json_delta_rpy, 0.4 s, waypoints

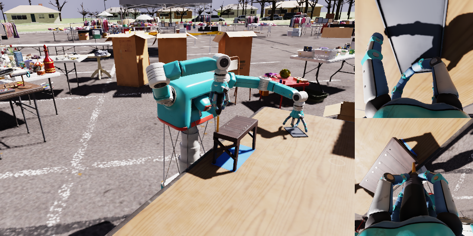R 406 -231 322, 0 -1 -100, -99 -17 0, 28, tips 0 -20 122, 21 0 123, 0 21 122, -20 0 122. L 532 464 20, 0 0 -100, -11 -99 0, 0, tips 0 5 111, 78 0 121, 0 -6 111, -77 0 121. Base. Camera 1070 -1144 722, -67 64 -38, 70 71 -2

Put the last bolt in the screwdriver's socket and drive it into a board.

{"right": {"position": {"x": 0.0, "y": -0.7, "z": -3.8}, "rotation": {"roll": -0.1, "pitch": 0.3, "yaw": 0.0}, "grip": 0.10, "thumb": {"thumb_x": 1.0, "thumb_y": 23.1, "thumb_z": -13.1}, "index": {"index_x": -33.0, "index_y": -1.0, "index_z": -21.9}, "middle": {"middle_x": 4.0, "middle_y": -31.8, "middle_z": -20.8}, "ring": {"ring_x": 31.0, "ring_y": -1.0, "ring_z": -20.0}}, "left": {"position": {"x": -1.1, "y": -2.1, "z": 8.1}, "rotation": {"roll": 0.0, "pitch": -0.2, "yaw": 0.8}, "thumb": {"thumb_x": 0.0, "thumb_y": -2.0, "thumb_z": -2.0}, "index": {"index_x": 4.5, "index_y": 0.0, "index_z": -2.6}, "middle": {"middle_x": 0.0, "middle_y": 4.0, "middle_z": -3.0}, "ring": {"ring_x": -5.7, "ring_y": 0.0, "ring_z": -3.1}}}
